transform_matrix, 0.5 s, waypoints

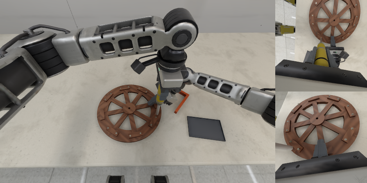R 434 -64 26, -15 66 -73, 97 23 1, 0. L 359 -81 213, 0 0 -100, 100 4 0, 30. Base. Head 0 53. Camera 113 0 543, 60 0 -80, 0 -100 0
right matrix: -0.177 0.972 -0.154 0.434 0.711 0.234 0.663 -0.064 0.681 0.008 -0.732 0.026; gripper: 0.000
left matrix: -0.036 0.999 0.003 0.359 0.999 0.036 -0.003 -0.081 -0.003 0.003 -1.000 0.213; gripper: 0.030
base: 0.000 0.000 0.000
head: 0.002 0.925

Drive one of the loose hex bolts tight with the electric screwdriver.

right matrix: -0.175 0.972 -0.156 0.432 0.722 0.234 0.651 -0.064 0.670 0.002 -0.743 0.016
left matrix: -0.036 0.999 0.002 0.360 0.999 0.036 -0.003 -0.082 -0.003 0.002 -1.000 0.209; gripper: 0.020
head: 0.000 0.925
